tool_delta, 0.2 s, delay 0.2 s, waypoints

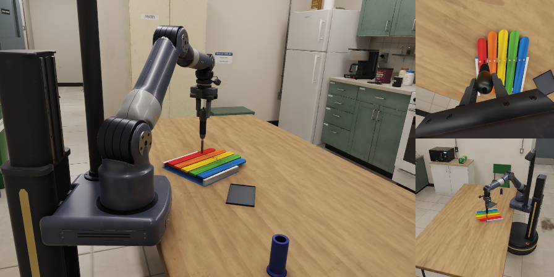R -8 312 1331, 0 100 -1, 89 -1 -46, 34. Base. Camera 522, 1 30 95, 100 -4 0

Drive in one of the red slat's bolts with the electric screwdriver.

R500500506500499500466 B499500500
